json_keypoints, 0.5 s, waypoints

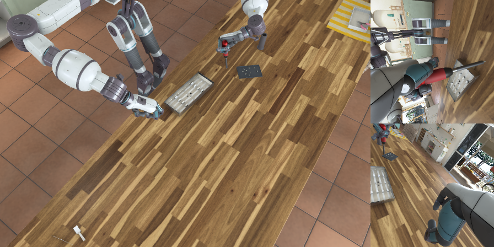R 559 -581 284, 0 0 -100, 86 51 0, 17, tips 25 32 133, 26 85 135, 9 55 93. L 616 -37 239, 7 -86 -51, 99 1 12, 0, tips 83 -118 98, 32 -40 85, 7 -40 74. Base. Camera 1125 -1093 1469, -30 42 -86, 82 58 0
{"right": {"points": [558.0, -581.4, 403.8, 542.5, -590.8, 283.7, 574.6, -571.9, 283.9], "thumb": [24.5, 32.0, 133.0], "index": [25.8, 84.7, 134.8], "middle": [8.7, 54.7, 92.6]}, "left": {"points": [607.1, 65.8, 300.3, 625.5, -36.7, 239.9, 605.6, -36.9, 237.4], "thumb": [83.5, -118.0, 97.8], "index": [31.6, -40.0, 85.2], "middle": [7.2, -39.8, 73.8]}, "base": [0.0, 0.0, 0.000]}

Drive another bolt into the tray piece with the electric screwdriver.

{"right": {"points": [557.6, -581.1, 403.7, 542.1, -590.6, 283.6, 574.2, -571.7, 283.7], "thumb": [24.5, 31.8, 133.0], "index": [25.8, 84.8, 134.9], "middle": [8.8, 53.9, 92.9]}, "left": {"points": [542.4, 32.7, 292.6, 619.5, -46.5, 244.9, 603.8, -58.9, 244.3], "thumb": [82.9, -117.3, 98.9], "index": [31.7, -42.3, 79.2], "middle": [6.8, -47.0, 69.8]}, "base": [-0.1, -0.1, 0.000]}
